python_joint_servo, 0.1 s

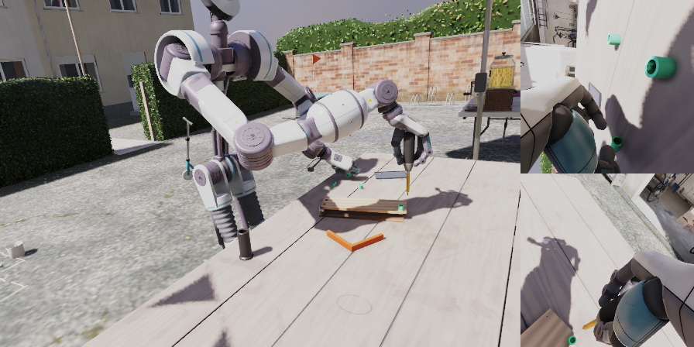R joints 60 13 -57 86 36 -79 25, 727 111 983, -7 -7 -99, 86 50 -10, 25, tips 23 36 153, 33 79 153, 8 82 153. L joints 4 62 -52 124 -21 -93 54, 352 450 787, -6 74 -67, -100 -8 0, 15, tips 24 -34 133, 26 -83 135, 8 -54 93. Torso joints 568. Base. Camera 1056 -1065 1352, -61 73 -31, 78 61 -11
right.servo_j([1.048, 0.233, -0.996, 1.508, 0.636, -1.374, 0.443])
right.gripper.move(0.025)
right.move_thumb(0.023, 0.036, 0.153)
right.move_index(0.033, 0.079, 0.153)
right.move_middle(0.008, 0.082, 0.153)
left.servo_j([0.074, 1.084, -0.899, 2.156, -0.365, -1.618, 0.942])
left.gripper.move(0.015)
left.move_thumb(0.024, -0.034, 0.133)
left.move_index(0.026, -0.083, 0.135)
left.move_middle(0.008, -0.054, 0.093)
torso.move(0.568)
base.move(0.000, 0.000, 0.000)

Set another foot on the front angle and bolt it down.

right.servo_j([1.048, 0.233, -0.995, 1.510, 0.636, -1.375, 0.444])
right.gripper.move(0.009)
right.move_thumb(0.024, 0.061, 0.144)
right.move_index(0.032, 0.068, 0.150)
right.move_middle(0.008, 0.069, 0.147)
left.servo_j([0.062, 1.086, -0.900, 2.123, -0.374, -1.584, 0.964])
